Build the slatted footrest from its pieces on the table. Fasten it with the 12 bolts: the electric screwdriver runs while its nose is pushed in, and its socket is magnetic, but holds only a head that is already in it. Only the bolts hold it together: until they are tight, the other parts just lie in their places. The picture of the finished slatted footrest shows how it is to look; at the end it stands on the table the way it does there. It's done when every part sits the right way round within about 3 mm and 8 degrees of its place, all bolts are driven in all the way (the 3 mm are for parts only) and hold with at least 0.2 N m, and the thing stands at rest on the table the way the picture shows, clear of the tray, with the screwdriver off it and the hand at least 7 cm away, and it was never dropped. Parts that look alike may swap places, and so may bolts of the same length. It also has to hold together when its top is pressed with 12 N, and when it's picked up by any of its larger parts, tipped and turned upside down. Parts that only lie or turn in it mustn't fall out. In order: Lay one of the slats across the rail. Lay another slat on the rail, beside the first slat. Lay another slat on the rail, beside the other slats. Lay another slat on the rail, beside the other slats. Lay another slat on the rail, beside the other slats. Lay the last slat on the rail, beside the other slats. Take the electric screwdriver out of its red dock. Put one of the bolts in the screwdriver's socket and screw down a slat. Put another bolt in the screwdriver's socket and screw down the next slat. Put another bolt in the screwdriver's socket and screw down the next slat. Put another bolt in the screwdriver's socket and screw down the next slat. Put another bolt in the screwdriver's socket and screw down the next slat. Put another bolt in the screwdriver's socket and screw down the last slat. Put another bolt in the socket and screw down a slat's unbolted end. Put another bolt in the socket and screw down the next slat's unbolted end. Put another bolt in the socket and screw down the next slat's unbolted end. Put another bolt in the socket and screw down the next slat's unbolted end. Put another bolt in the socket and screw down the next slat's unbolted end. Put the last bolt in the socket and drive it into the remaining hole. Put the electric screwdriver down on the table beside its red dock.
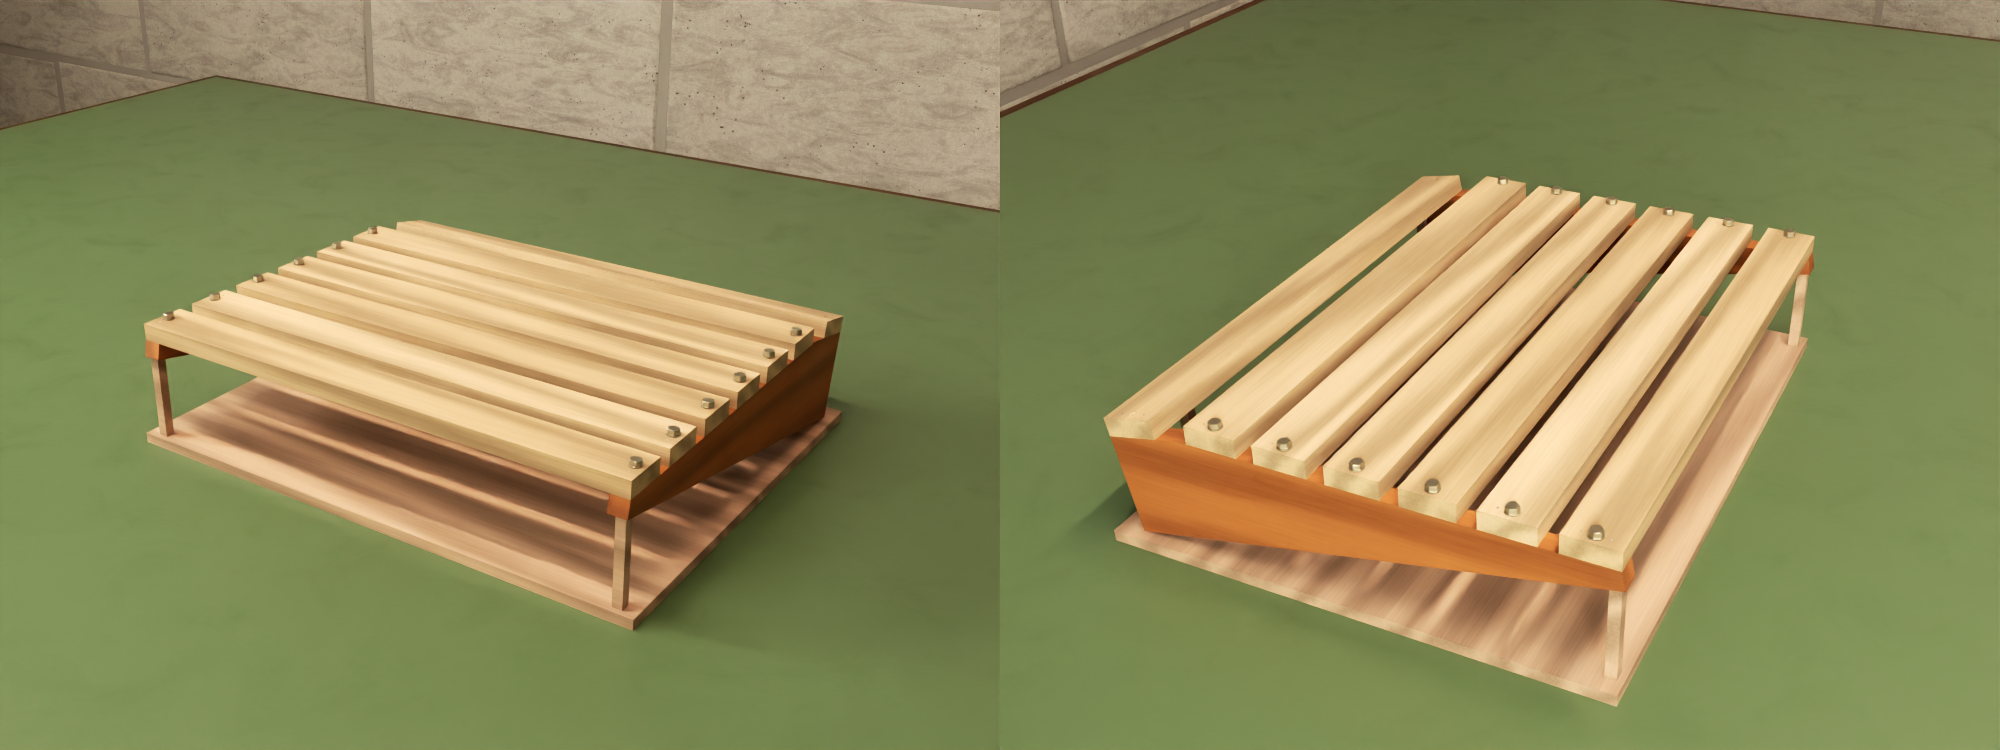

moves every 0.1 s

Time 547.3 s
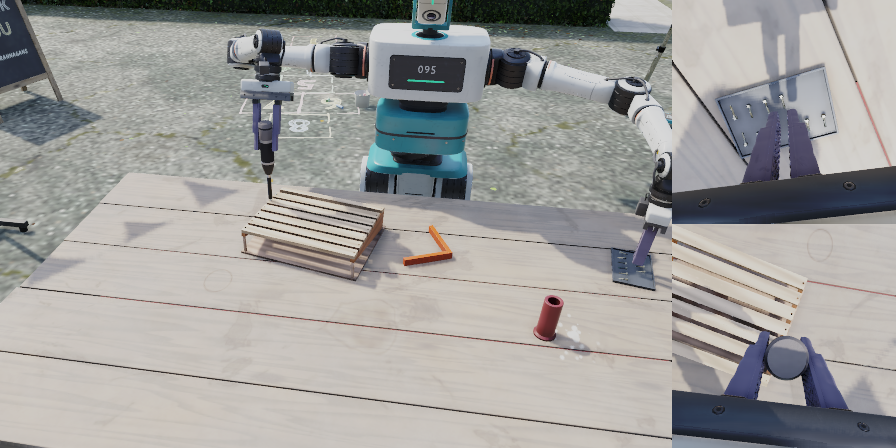C534 R457662570496593465401501513036e431626659 L692712519497600501453499412010e695633592

R497505501
R496505498
R498504497
R500505499
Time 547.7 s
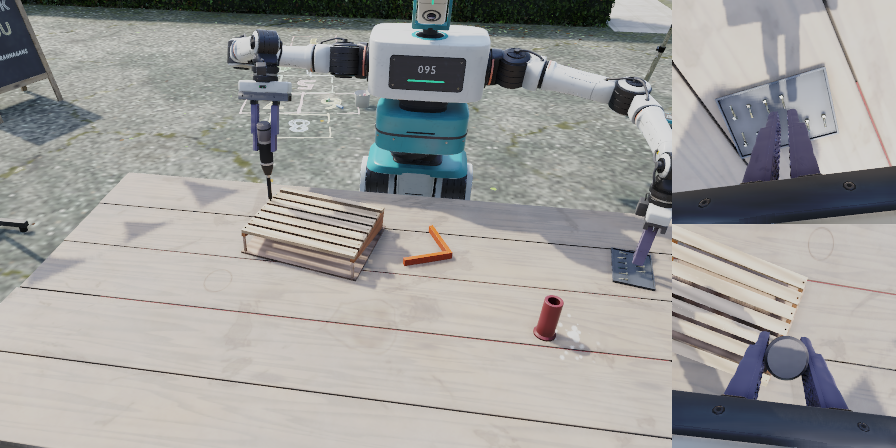C534 R456663570498594465401502513036e431626659 L692712519497600501453499412010e695633592

R501505500
hold
hold
hold
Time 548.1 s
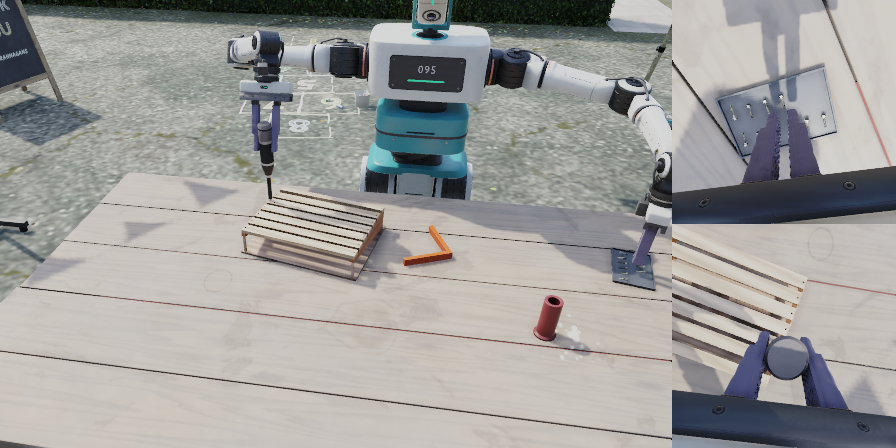C534 R456663570497594465401502513036e431626659 L692712519497600501452499412010e695633592

Re501496504
hold
R500505500
L501504499500499500500
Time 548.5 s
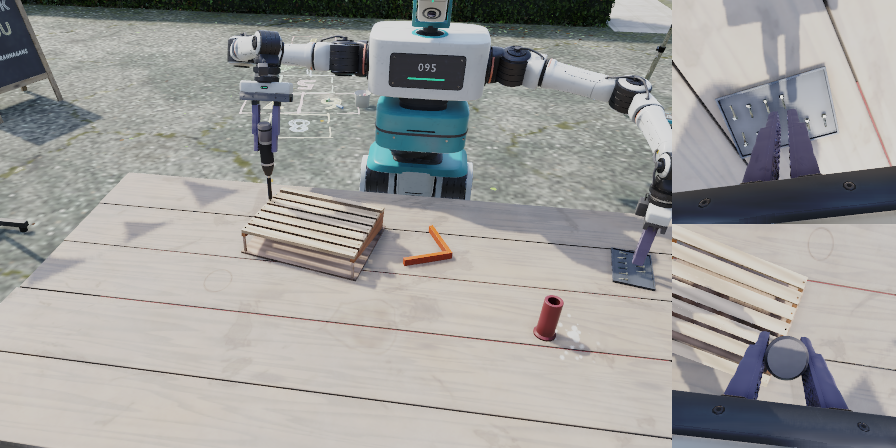C534 R456663570497594465401501513036e431625660 L693712519497600501453499412010e695632592

R499505500 L501507498500497500500
R499506499 L502511497500496500500
L502513497500495499500
L501511498
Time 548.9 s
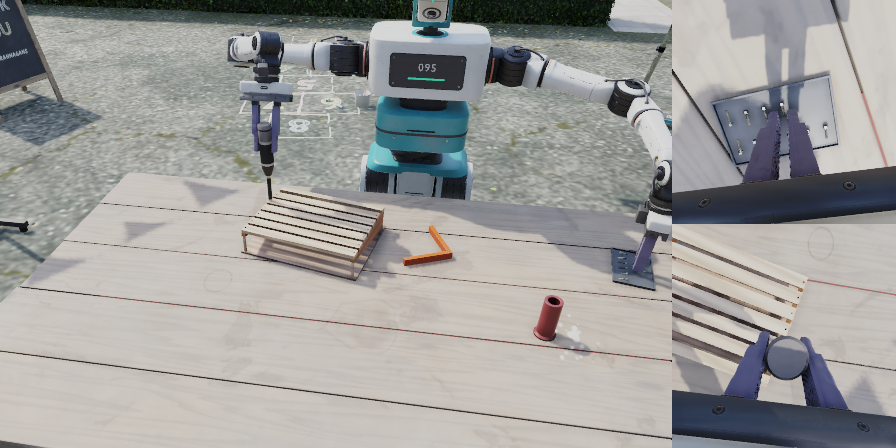C534 R456663570497594465401502513036e431625660 L693717518497600501458499409010e694634591

L501508499
L501506499
L500505499
L499503500
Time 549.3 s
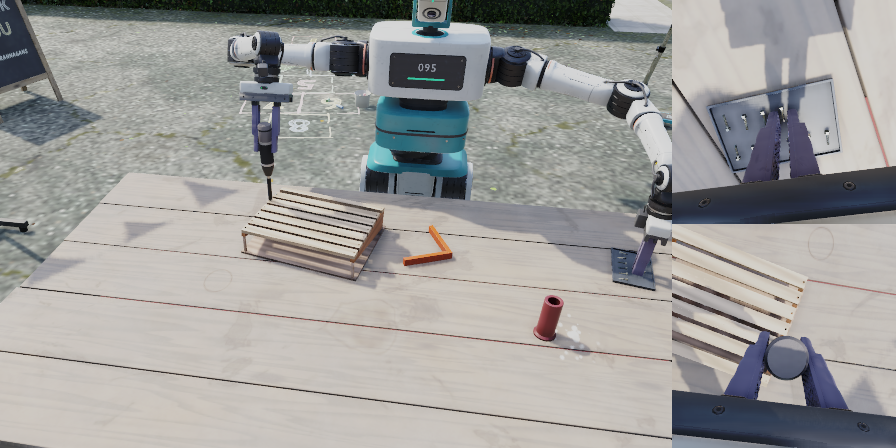C534 R456663570497594465401502513036e431625660 L694719518497600500458499409010e693634590

L499502500500499500500
hold
L499502500500500500490
R500505500
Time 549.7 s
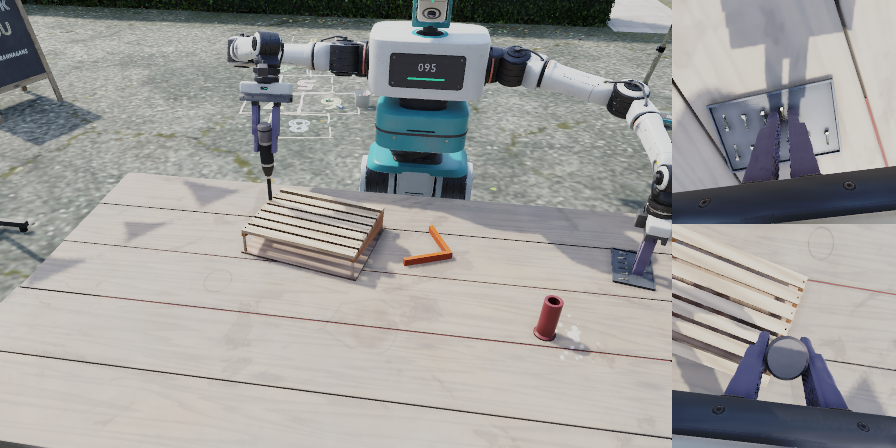C534 R456663570497594465401502513036e431625660 L694719518497600500459499409010e694634590

hold
hold
R499506499
hold
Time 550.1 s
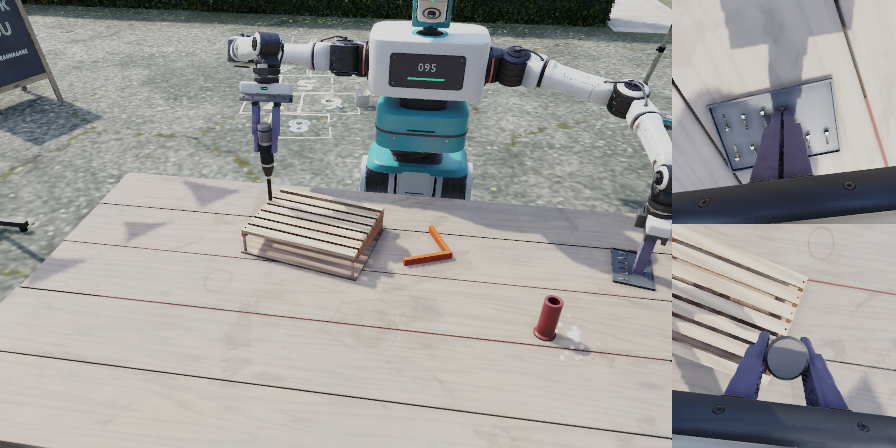C534 R456664570497594465401502513036e431625660 L694719518497600500459499409002e694634590

hold
hold
hold
hold
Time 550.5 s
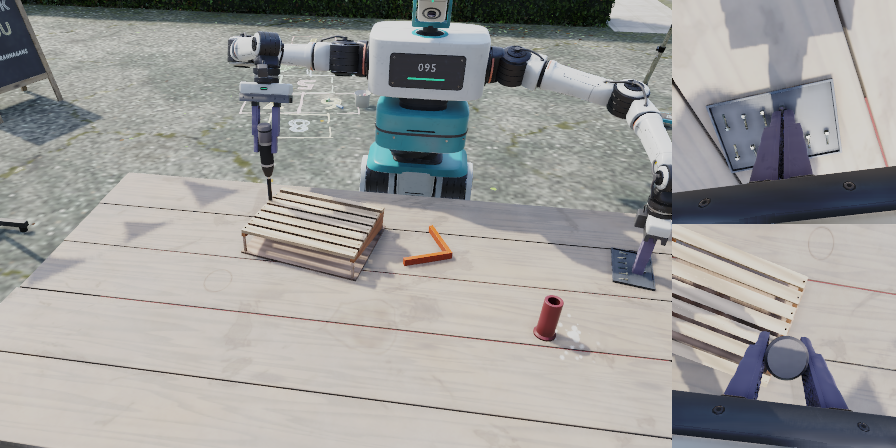C534 R456664570497594465401502513036e431625660 L694719518497600500459499409002e694634590

hold
L500500500
L500495500
L498487500500501500500
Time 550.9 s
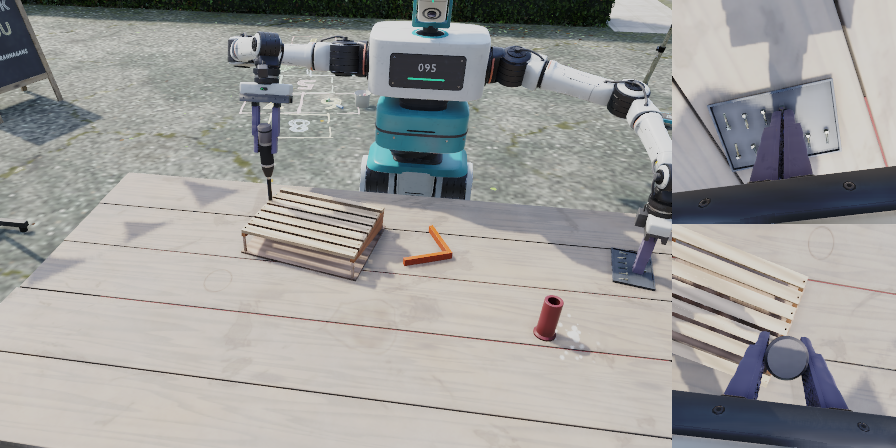C534 R456664570497594465401502513036e431625660 L694718518497600500459499409002e694634590

L494476500498503501500
L486472501495506502500
R500505500 L470478502488513504500
L456488503483520505500
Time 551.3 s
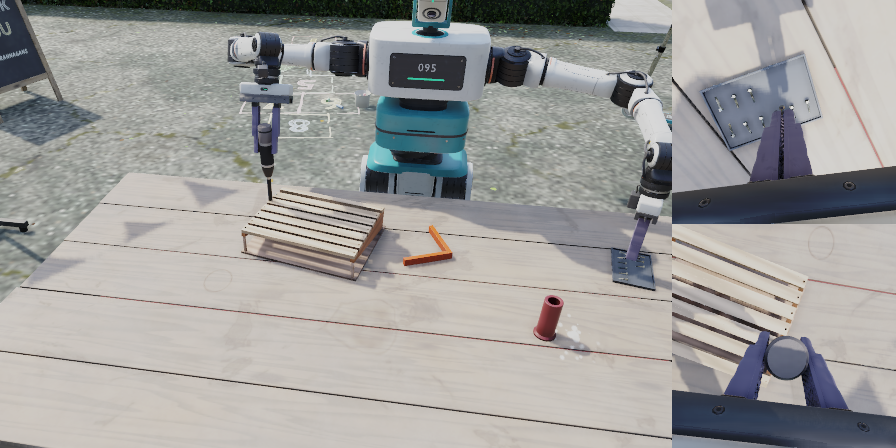C534 R456664570497594465401502513036e431625660 L687709518494599491449489415002e698631598

L449494504481523506500
R499505500 L446496504480524508500
R499506500 L445496505480524508500
L444495506480524507500
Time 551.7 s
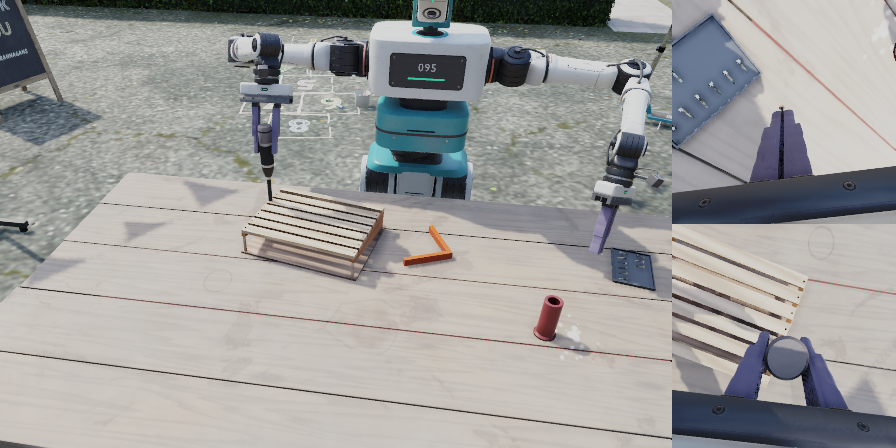C534 R456664570497594465401502513036e431625660 L662706520476590464424459449002e703627611

L444495507480524507500
L444495508480524507500
R499506500 L445495508480524507500
L446495508481523507500
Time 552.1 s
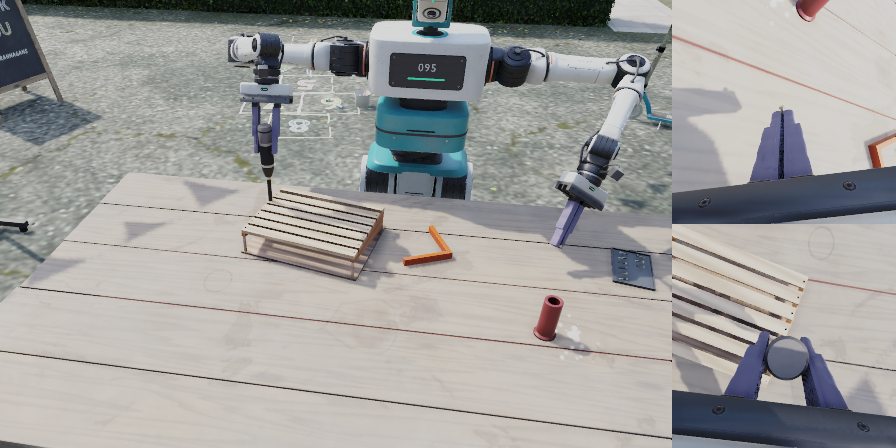C534 R456664570497594465401502513036e431625660 L638704523453574452418443493002e704626616

L452495508482521506500
L456496508484519506500
L461496506486517505500
L467497505488514503500
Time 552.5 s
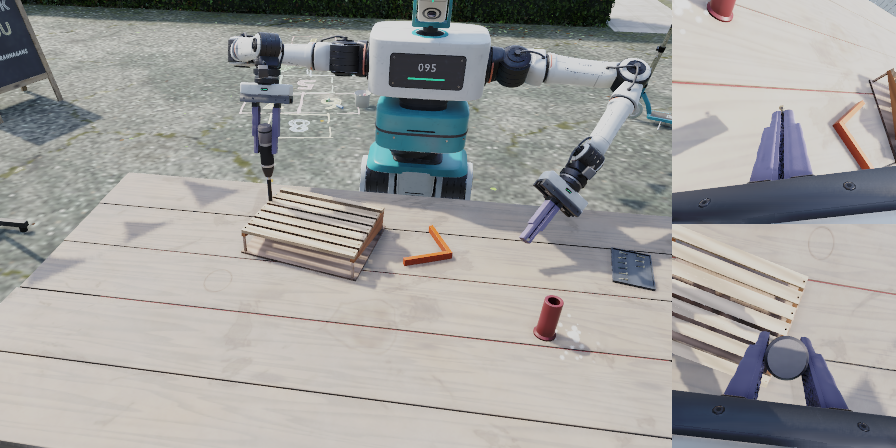C534 R456664570497594465401502513036e431625660 L622702526436560452425439524002e703628613

L470497505489513503500
L471498506489513503500
L467497506487515504500
L461495508485517505500
